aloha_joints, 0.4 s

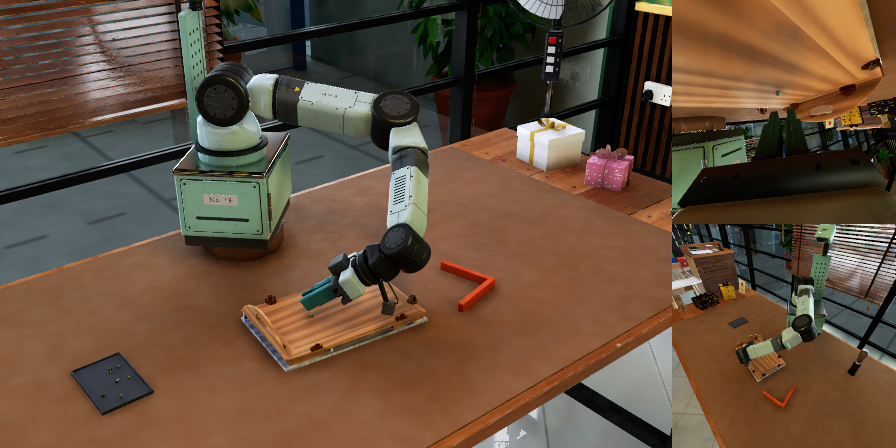R joints -2 94 -64 88 -144 -77 -67, 226 -339 67, -83 0 -56, 0 -100 0, 11. Camera 485 -1601 875, -14 88 -45, 99 15 -2
[-0.036, 1.646, -1.118, 1.541, -2.516, -1.351, -1.171, 0.12]

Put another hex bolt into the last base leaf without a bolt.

[-0.029, 1.664, -1.107, 1.515, -2.507, -1.352, -1.153, 0.12]
